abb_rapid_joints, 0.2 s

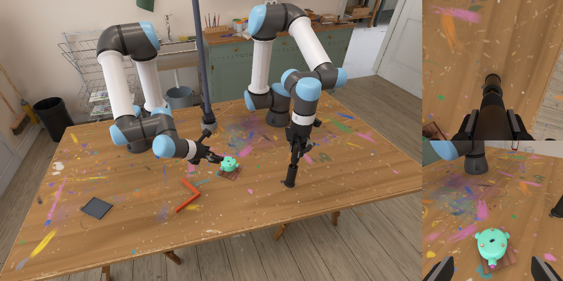R joints 7 9 116 100 43 -122, 431 -59 171, -37 70 -61, 88 47 0, 85. L joints 4 4 107 110 92 111, 542 257 208, -2 4 -100, 96 28 0, 34. Camera 1172 -193 853, -77 13 -63, 21 98 -6
T_ROB_R: MoveAbsJ [7.4,9.2,115.5,100.2,42.9,-121.8], vmax, fine, tool0;
T_ROB_R: g_MoveTo 85.4;
T_ROB_L: MoveAbsJ [4.4,3.8,106.9,110.3,92.2,110.8], vmax, fine, tool0;
T_ROB_L: g_MoveTo 33.6;

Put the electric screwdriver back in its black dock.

T_ROB_R: MoveAbsJ [7.4,9.2,115.5,100.0,42.9,-121.9], vmax, fine, tool0;
T_ROB_L: MoveAbsJ [4.4,4.3,108.1,112.2,92.2,110.8], vmax, fine, tool0;
T_ROB_L: g_MoveTo 0.5;
